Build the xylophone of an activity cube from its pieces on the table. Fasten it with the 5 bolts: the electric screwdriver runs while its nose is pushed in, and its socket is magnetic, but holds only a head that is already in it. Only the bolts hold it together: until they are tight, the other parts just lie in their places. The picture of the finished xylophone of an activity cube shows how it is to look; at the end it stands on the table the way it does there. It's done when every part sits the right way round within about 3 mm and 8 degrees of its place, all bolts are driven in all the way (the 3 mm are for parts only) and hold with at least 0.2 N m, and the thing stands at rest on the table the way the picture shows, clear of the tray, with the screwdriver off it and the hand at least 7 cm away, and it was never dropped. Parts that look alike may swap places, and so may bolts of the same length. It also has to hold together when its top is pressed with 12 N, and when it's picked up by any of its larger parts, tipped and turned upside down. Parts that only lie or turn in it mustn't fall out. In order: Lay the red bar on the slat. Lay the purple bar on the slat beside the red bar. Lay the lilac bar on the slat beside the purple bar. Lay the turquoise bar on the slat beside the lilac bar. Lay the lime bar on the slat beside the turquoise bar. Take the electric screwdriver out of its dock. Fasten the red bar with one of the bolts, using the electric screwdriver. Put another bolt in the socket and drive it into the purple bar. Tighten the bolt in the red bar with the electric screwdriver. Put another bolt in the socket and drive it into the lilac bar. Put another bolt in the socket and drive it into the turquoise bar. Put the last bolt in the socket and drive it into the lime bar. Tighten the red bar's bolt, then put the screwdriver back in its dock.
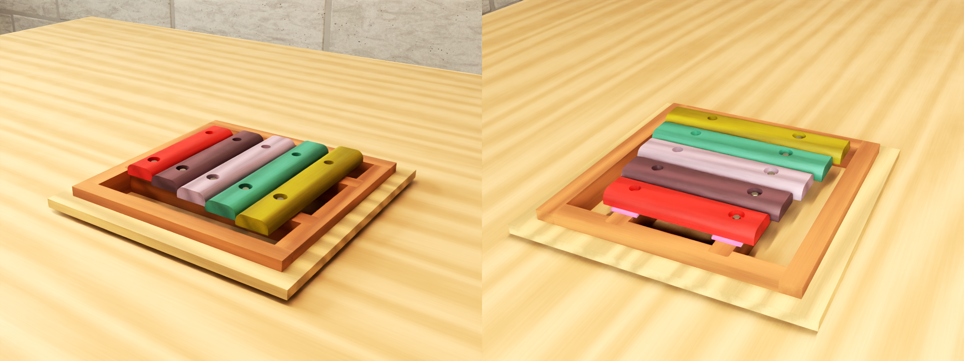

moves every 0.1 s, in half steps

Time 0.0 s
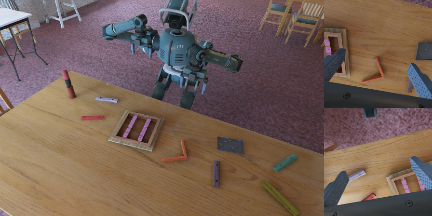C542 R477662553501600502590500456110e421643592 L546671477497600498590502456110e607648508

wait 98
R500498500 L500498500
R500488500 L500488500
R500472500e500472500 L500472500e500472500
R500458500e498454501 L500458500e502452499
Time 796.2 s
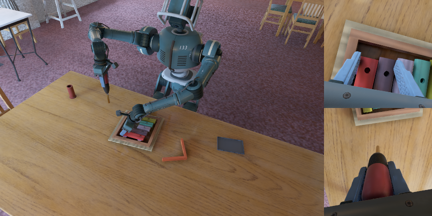C542 R427673491500600500480500402035e409629563 L452730456456588519527493596060e548662465

hold
L504534513
hold
hold
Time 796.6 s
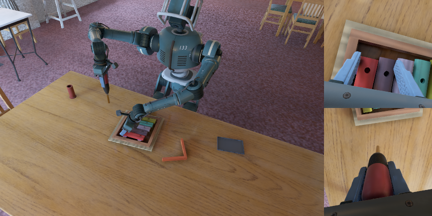C542 R427673491500600500480500402035e409629563 L452730456456588518527493596059e548662464

L504534513497502495500
hold
hold
hold
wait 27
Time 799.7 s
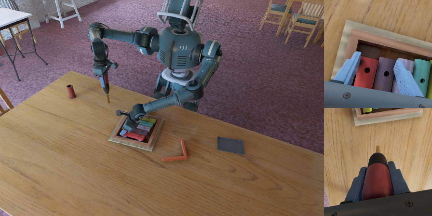C542 R427673491500600500480500402035e409629563 L452730456456588518527494596059e548662464

hold
hold
hold
hold
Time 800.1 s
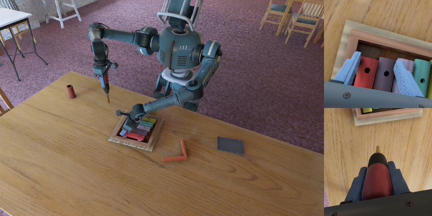C542 R427673491500600500480500402035e409629563 L452730456456588518527494596059e548662464

hold
hold
hold
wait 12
L504534513498502496515
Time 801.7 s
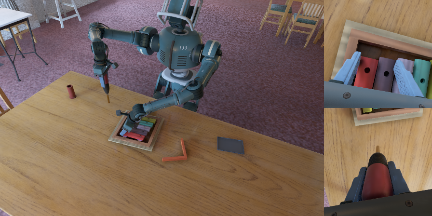C542 R427673491500600500480500402035e409629563 L452730456456588518527494596059e548662464

L504532512
L502526508
L504524512497502495494
L503518510
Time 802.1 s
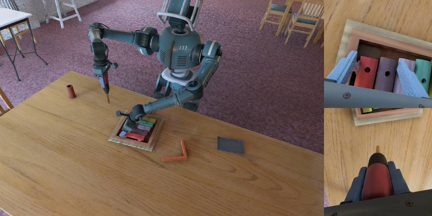C542 R427673491500600500480500402035e409629563 L452730456457588519527492596067e547662465

L501514502496502497503
L499510498
L499506503
L498502501
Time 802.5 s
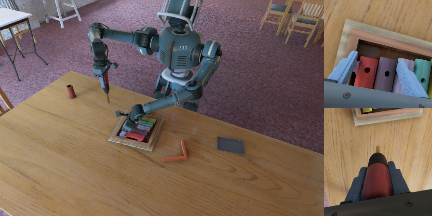C542 R427673490500600500480500402035e409629563 L452730455458589519527492596070e547662465

L500498500e497486499
L500492500
L500486500
L499484498
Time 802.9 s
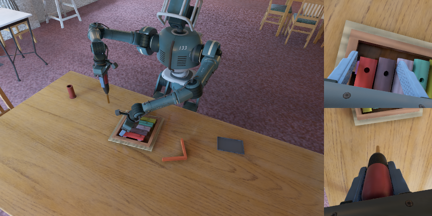C542 R427673490500600500480500402035e409629563 L452729456458589518527493596070e547660465

L499486498
L500490500
L501494502
hold
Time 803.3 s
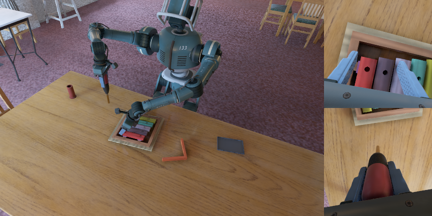C542 R427673490500600500480500402035e409629563 L452726455458589518527493596070e547658464

hold
hold
hold
hold
hold
L500500500
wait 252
L500496500498500501460
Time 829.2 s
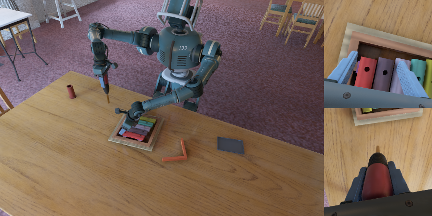C542 R427673490500600500480500402035e409629563 L452726455458589518527494596070e547658464

L500486500498500501460
R504498498 L502476499500500500460
R512498492 L503474496500500500460
R522500482 L506476495501500502460
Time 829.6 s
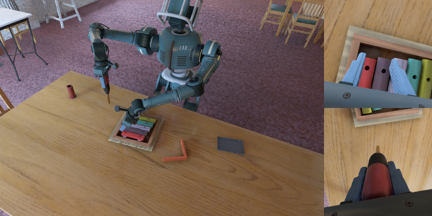C542 R429673489500600500480500402035e410629562 L452722455458589517527494596039e548656464

R537504466 L515482490502502504466
R550508453 L524488486504502507500
R562510440e535490431 L534494479505504515500
R569508432 L542498472506506521500
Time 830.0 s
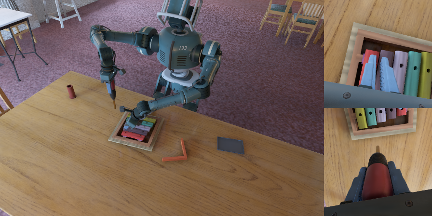C542 R440676479500600501480501402035e414628551 L458719451451585521530494595009e555657460

R575508427 L551502463509508527500
R576508428 L557504458511510530500
R575510431 L564510453511510535500e582558495
R574508434 L566512454511510539500
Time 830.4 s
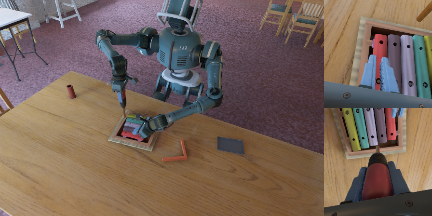C542 R456678463500600501480501402035e426628534 L470720442435569530538495593009e572667457

R572510435 L564514457510508538500
R571510436 L555514463509506531500
R564512439 L545512469505506524500
R554514446 L535512476504504516500
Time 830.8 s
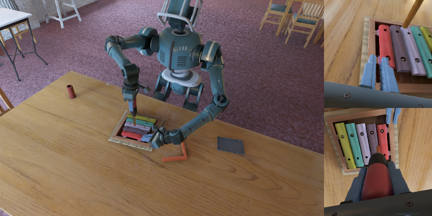C542 R470681450500600501480501402035e441630521 L481723434423552537542499591009e582678460

R541514457 L523514484502502508500
R530514470 L513518494
R520516481 L505520497
R513520489 L502518499500500500500
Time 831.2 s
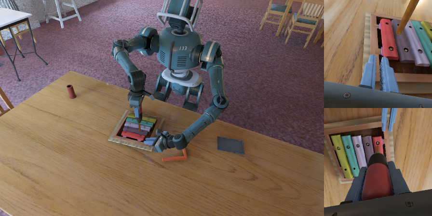C542 R476685444500600500480500402035e451633515 L484727433422550537543499590009e583681461

R504522496 L500510500
R500518500 L499504503
R501510502
hold
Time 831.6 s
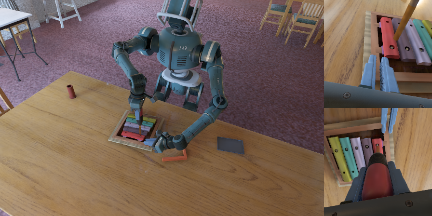C542 R477688444500600500480500402035e451635514 L484728433422550537543499590009e582682461

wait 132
R500500500 L500502500
R498508501 L498510501
R498516501e500502500 L497516504
R499520503 L499514503e496500502
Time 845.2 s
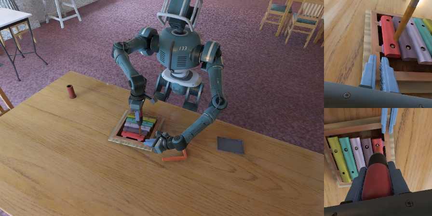C542 R476690444500600500480500402035e450636514 L484730433422550537543499590009e582683462

R501516502 L500510500
R501510502 L499506498
R500508500
R500504500 L501506502
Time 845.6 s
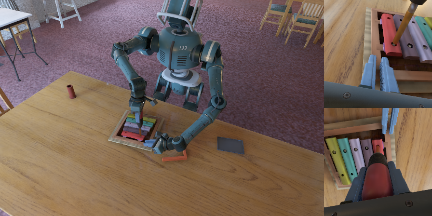C542 R477693444500600500480500402035e450637514 L484731433422550537543500590009e581683462

R500504500 L503506501
R500502500
R500502500
R500502500
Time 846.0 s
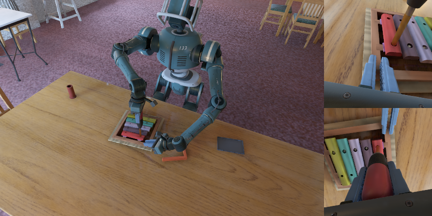C542 R477694444500600500480500402035e450637514 L484731433422550537543500590009e581683462

hold
R500500500
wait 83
R500500500
hold
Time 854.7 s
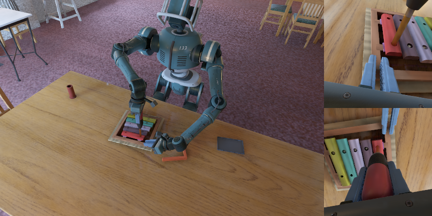C542 R477695444500600500480500402035e450637514 L484731433422550537543500590009e581683462

R500502500
R500504500
hold
R500506500
R500508500
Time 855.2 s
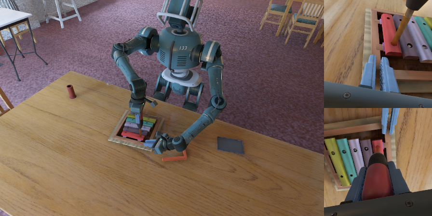C542 R477695444500600500480500402035e450638514 L484731433422550537543500590009e581683462

hold
R500508500
hold
R499510498
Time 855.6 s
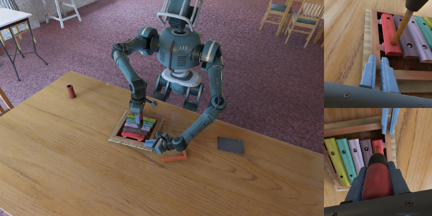C542 R477696444500600500480500402035e450638514 L484731433422550537543500590009e581683462

R499510498
R499508498
hold
R499510498
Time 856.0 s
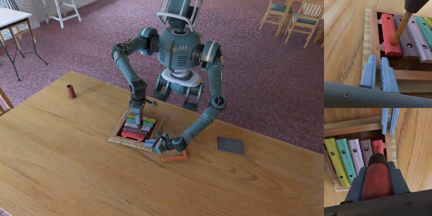C542 R477696444500600500480500402035e450638514 L484731433422550537543500590009e581683462

hold
R500508500
R500508500
hold
R499510498
